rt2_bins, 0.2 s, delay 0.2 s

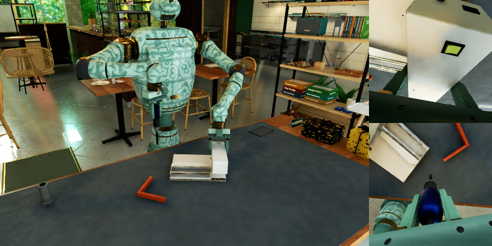R 383 -235 1070, 0 0 -100, 33 -95 0, 35. L 511 47 848, 43 -30 -85, 56 83 0, 70. Base. Camera 1418 -707 1505, -79 48 -39, 52 85 0

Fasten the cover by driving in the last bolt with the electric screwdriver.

0 128 128 128 128 128 128 199 128 129 125 128 128 128 117 128 128 128
